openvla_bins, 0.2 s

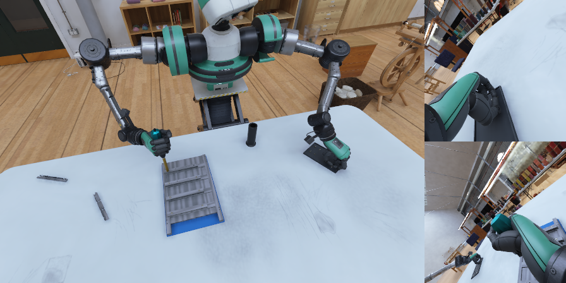R -130 -16 712, 98 -17 4, 13 57 -81, 0, tips 36 65 102, 20 36 70, 6 34 70, -9 30 67, -20 29 65. L 505 107 839, 15 74 66, -67 -41 61, 0, tips 17 -40 105, 19 -52 107, 7 -44 65, -10 -42 57, -22 -41 52. Base. Camera 694, -5 -70 -71

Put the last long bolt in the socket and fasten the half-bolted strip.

127 126 126 128 128 128 0 128 128 128 128 128 128 128 128 128 128 128 128 128 128 128 128 124 123 128 128 128 0 128 129 129 128 128 128 128 128 128 128 128 128 128 128 128 128 128 128
